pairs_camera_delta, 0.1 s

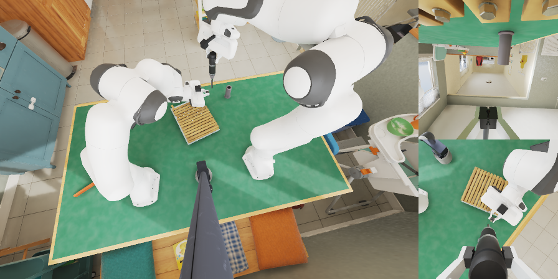R 16 -405 692, -26 62 74, -77 -60 23, 36. L -15 -309 923, 97 -14 20, -21 -89 40, 2. Camera 887, 0 -36 -93

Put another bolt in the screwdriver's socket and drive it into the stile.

R: position x=+3 y=+0 z=+12 rotation rx=-0.1 ry=-0.4 rz=-0.8 grip=-36 | L: position x=+19 y=-7 z=+1 rotation rx=+2.9 ry=+2.2 rz=-0.9 grip=+2
